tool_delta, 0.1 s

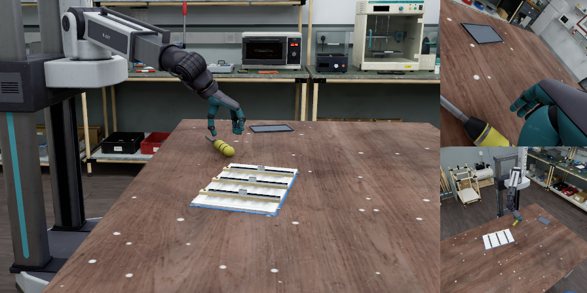R 14 339 1447, 0 100 0, 92 0 40, 56, tips 15 12 122, 21 83 123, 4 83 123, -13 84 120, -28 85 105. Base. Camera 1165, 0 26 97, 100 0 0

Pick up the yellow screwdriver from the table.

R500499502500500500501t500500500i500501500m500500500r500501500l500500500
